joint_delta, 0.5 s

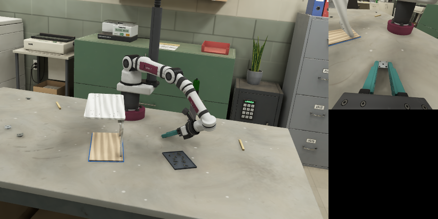R joints -55 84 46 -64 141 -63, 222 247 15, -36 -79 -50, -91 42 -1, 27. Camera 1778 473 669, -94 -15 -32, -19 98 9

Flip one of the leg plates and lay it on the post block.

R497464535487498543496
